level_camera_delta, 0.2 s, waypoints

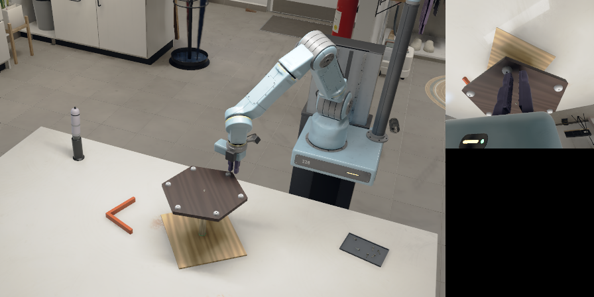R 101 1034 1424, 1 100 2, 83 0 -56, 12. Base. Camera 1266, 3 56 83, 100 -6 0

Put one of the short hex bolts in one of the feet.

R536495482507491496500
